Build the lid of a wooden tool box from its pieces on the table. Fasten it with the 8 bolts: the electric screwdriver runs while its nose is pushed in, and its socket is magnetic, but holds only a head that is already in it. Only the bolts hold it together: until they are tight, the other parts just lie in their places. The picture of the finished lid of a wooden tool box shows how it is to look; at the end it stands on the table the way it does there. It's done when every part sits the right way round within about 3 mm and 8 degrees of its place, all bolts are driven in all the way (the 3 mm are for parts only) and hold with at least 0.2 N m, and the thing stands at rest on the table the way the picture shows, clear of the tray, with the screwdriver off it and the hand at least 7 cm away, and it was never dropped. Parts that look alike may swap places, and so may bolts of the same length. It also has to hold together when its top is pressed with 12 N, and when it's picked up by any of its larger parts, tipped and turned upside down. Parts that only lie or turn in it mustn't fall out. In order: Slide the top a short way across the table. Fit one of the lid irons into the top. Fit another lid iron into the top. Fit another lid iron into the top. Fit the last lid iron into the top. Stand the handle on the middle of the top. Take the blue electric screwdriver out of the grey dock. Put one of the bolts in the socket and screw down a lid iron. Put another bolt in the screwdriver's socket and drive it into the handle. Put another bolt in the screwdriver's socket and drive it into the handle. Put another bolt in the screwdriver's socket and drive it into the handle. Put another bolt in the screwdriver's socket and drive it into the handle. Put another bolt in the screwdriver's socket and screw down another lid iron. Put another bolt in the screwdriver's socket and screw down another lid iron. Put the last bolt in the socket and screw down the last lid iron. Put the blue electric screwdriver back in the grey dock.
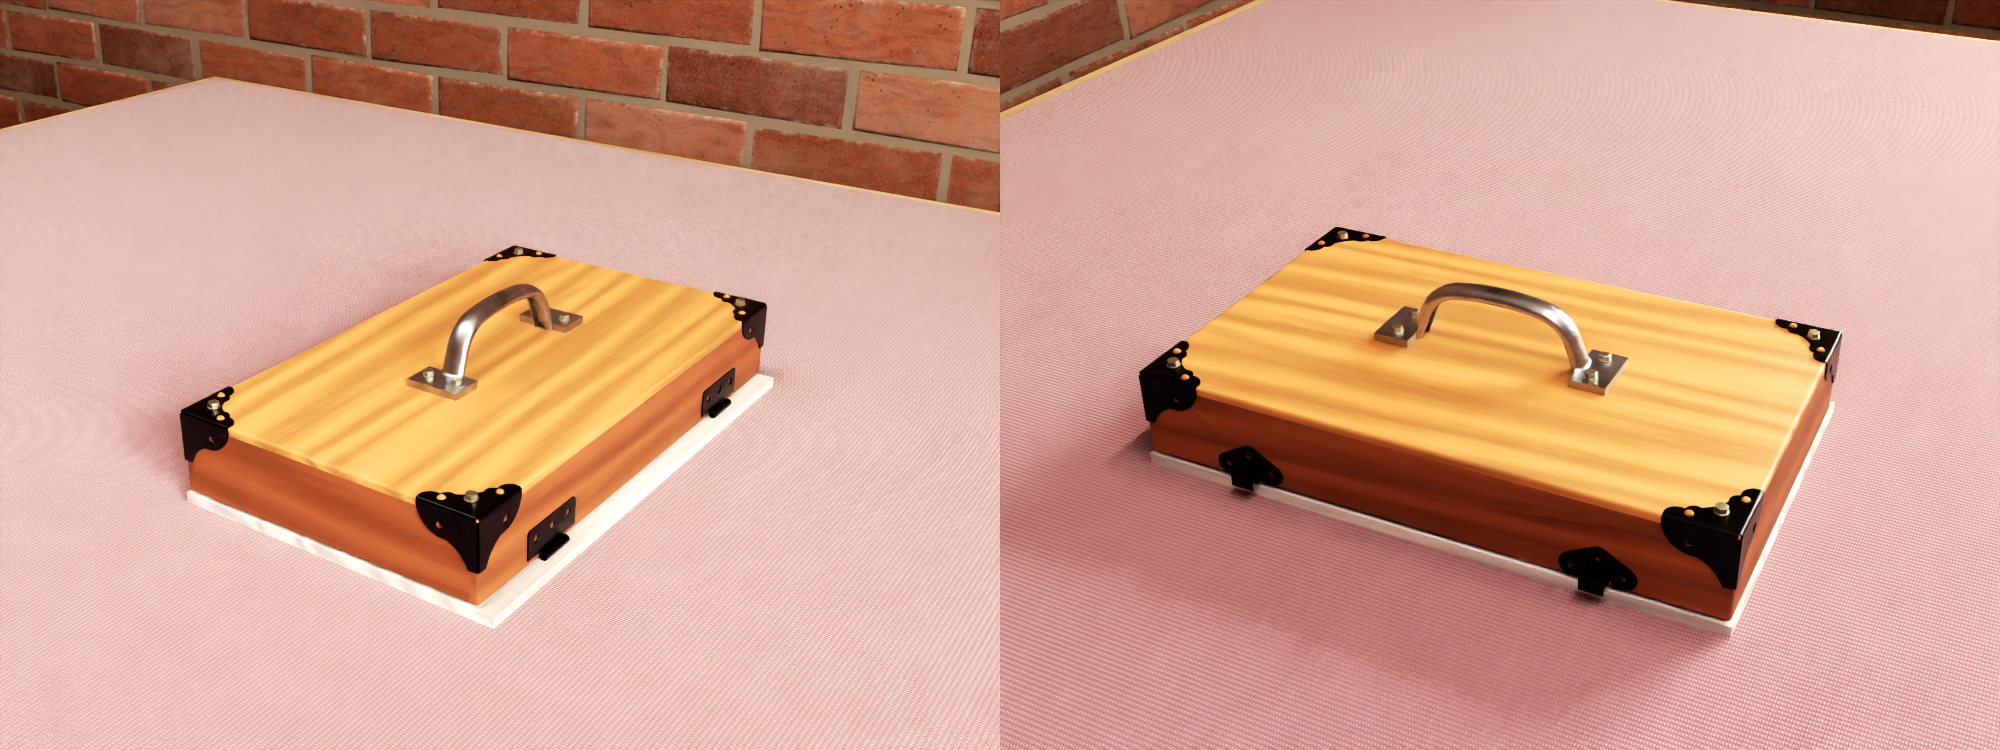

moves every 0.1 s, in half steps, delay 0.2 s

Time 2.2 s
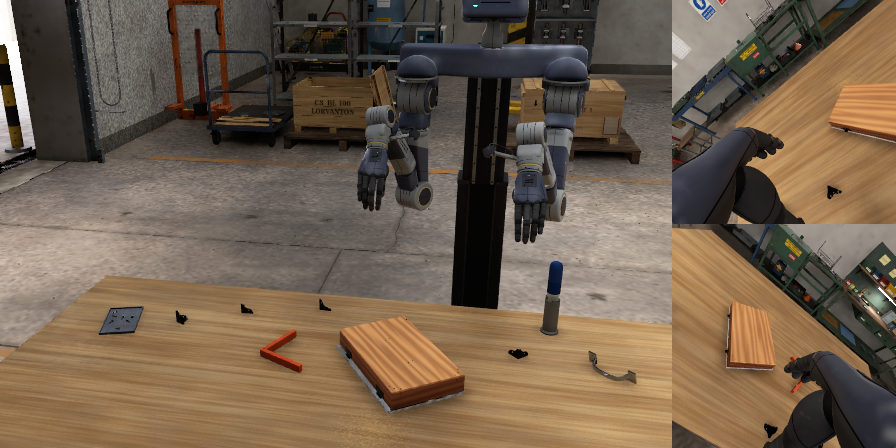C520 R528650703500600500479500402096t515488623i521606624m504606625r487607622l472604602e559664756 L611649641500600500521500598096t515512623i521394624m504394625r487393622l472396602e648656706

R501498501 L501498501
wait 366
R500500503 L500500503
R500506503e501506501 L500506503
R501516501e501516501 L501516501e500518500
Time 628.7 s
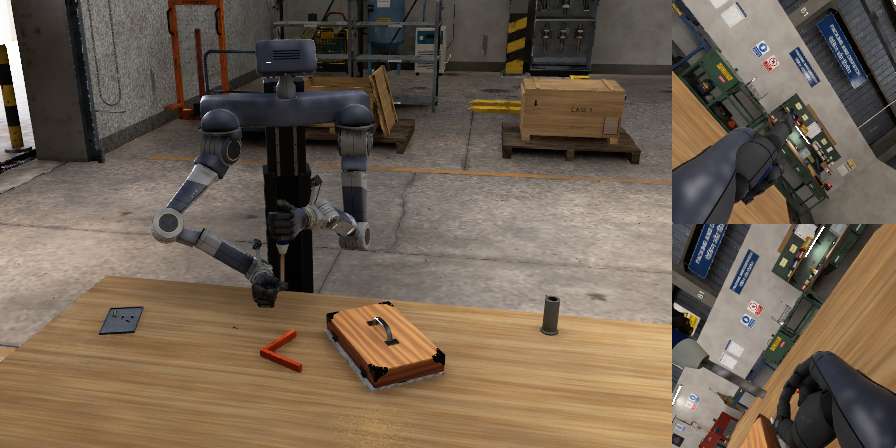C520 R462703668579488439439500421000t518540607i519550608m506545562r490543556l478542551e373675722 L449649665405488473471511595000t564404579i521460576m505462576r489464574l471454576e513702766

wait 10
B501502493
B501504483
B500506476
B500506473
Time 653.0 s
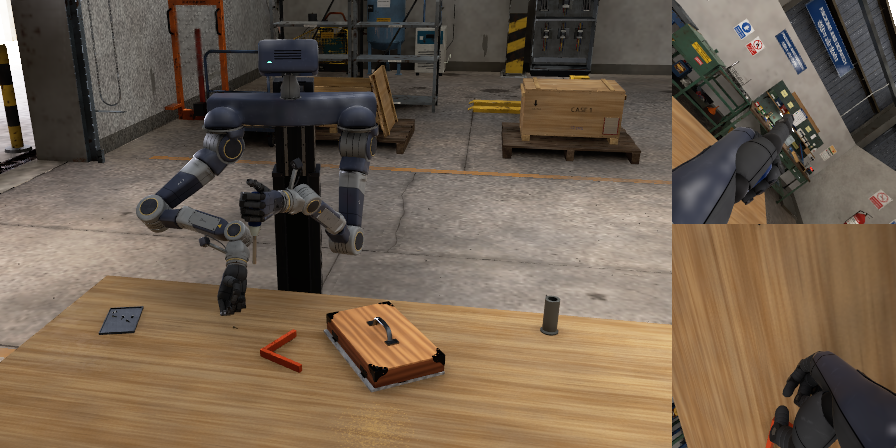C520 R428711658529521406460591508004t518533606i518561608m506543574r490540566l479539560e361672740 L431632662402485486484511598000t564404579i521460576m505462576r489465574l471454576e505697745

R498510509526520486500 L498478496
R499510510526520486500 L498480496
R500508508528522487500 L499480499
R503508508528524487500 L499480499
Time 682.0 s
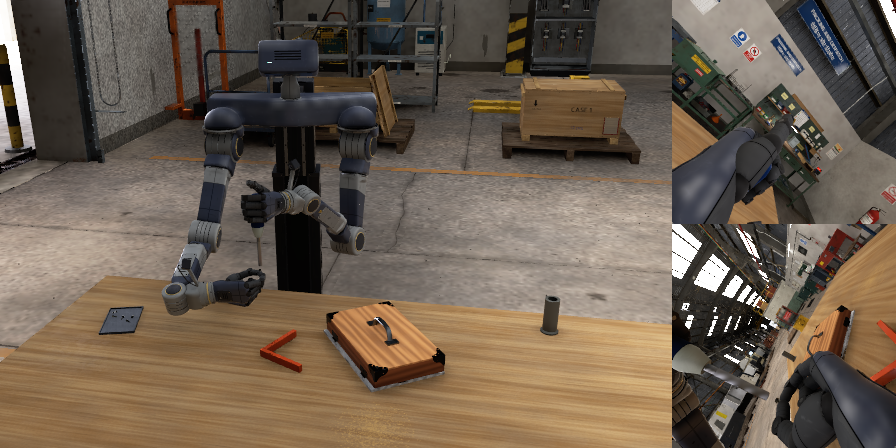C520 R448690670571483568570503428000t518539606i519551608m507545562r490543556l478542551e399687730 L431638670402492483482517597000t564404579i521460576m505462576r489465574l471454576e507700753

L497508500
hold
L500500503
hold
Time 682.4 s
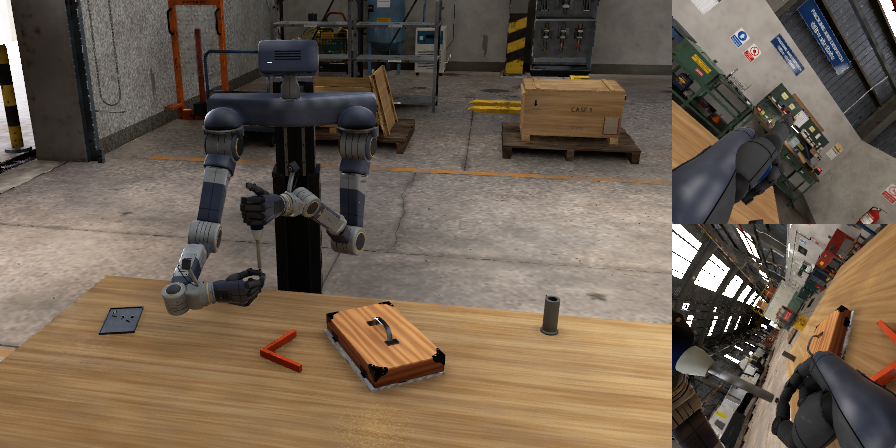C520 R448690670571483568570503428000t518539606i519551608m507545562r490543556l478542551e399687730 L431640669402492483482518597000t564404579i521460576m505462576r489465574l471454576e508701754

Rt500504498
hold
hold
hold
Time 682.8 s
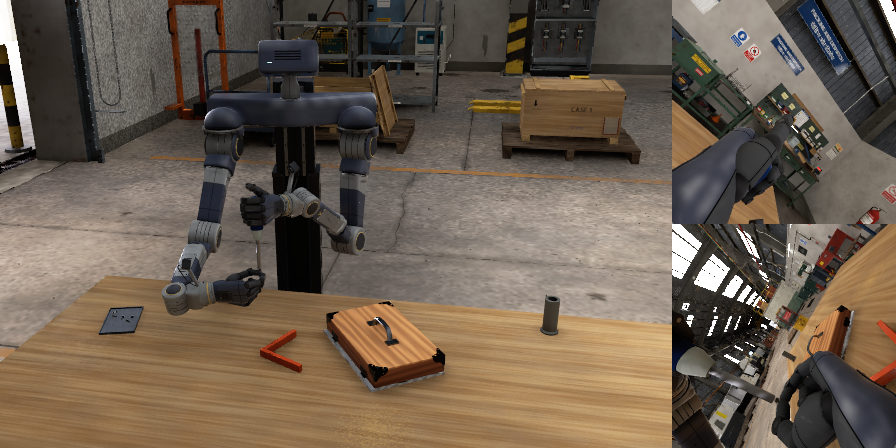C520 R448690670571483568570503428000t518539606i519551608m507545562r490543556l478542551e399687730 L431640669402492483482517597000t564404579i521460576m505462576r489465574l471454576e508701754

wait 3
L501498501
L501500501
L503502503
L502502504
L500500503
hold
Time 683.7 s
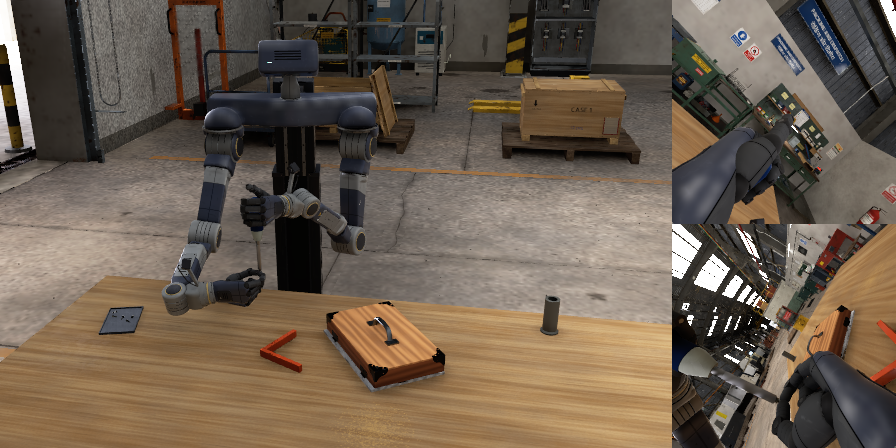C520 R448690670571483568570503428000t518539606i519551608m507545562r490543556l478542551e399687730 L431641669402492483482517597000t564404579i521460576m505462576r489465574l471454576e508701754

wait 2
L503498503
hold
L502498504
hold
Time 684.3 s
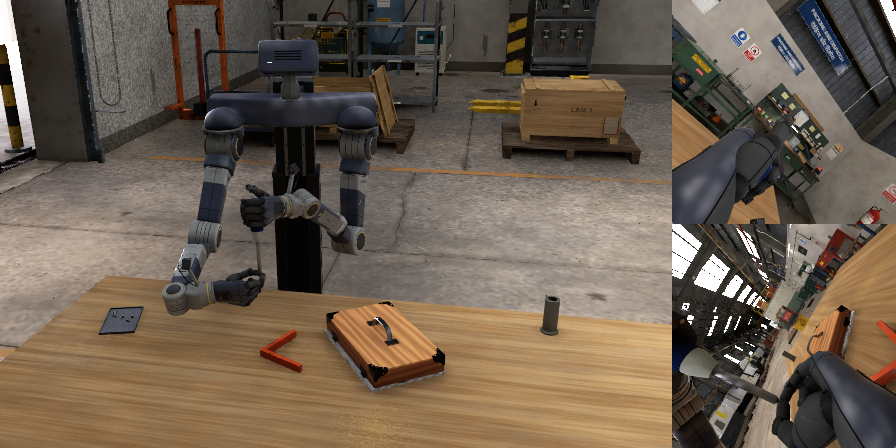C520 R448690670571483568570503428000t518539606i519551608m507545562r490543556l478542551e399687730 L431641669402492483482517597000t564404579i521460576m505462576r489465574l471454576e508701754

L500498503
L499498501
hold
L500498500
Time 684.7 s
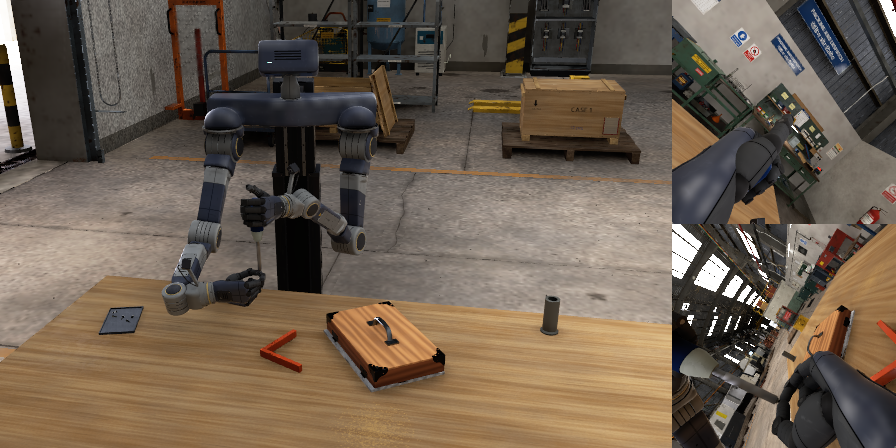C520 R448690670571483568570503428000t518539606i519551608m507545562r490543556l478542551e399687730 L430641669402493483482518597000t564404579i521460576m505462576r489465574l471454576e508701754

L503498500
hold
L504498504
Ri501495497
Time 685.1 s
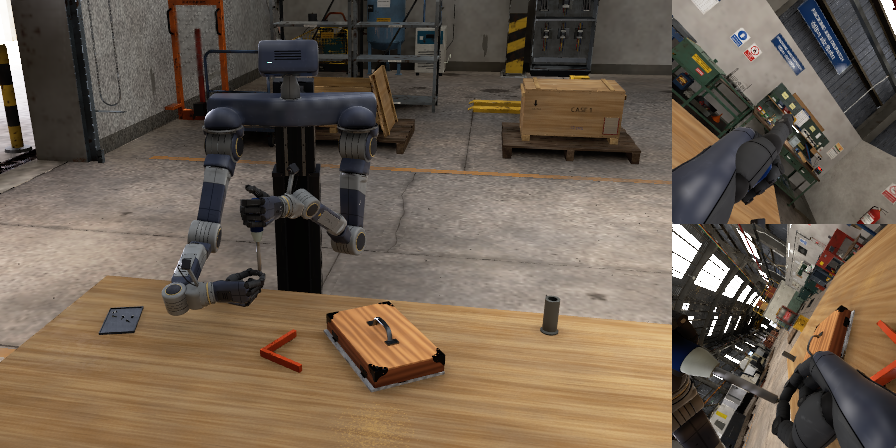C520 R448690670571483568570503428000t518539606i519552608m507545562r490543556l478542551e399687730 L431641669402493483482517597000t564404579i521460576m505462576r489465574l471454576e508701754

L502498504
L499498504
hold
Rt500504498
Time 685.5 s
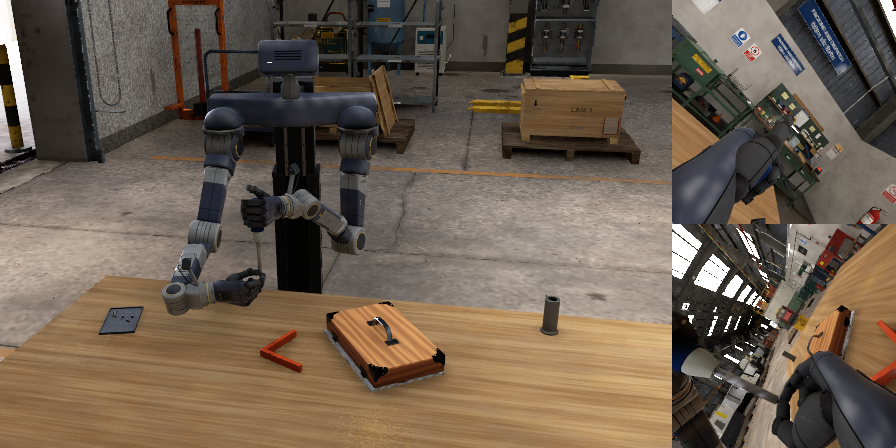C520 R448690670571483568570503428000t518539606i519551608m507545562r490543556l478542551e399687730 L431641669402492483482517597000t564404579i521460576m505462575r489465574l471454576e508701754

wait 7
Rt499504498
hold
L503498503
hold
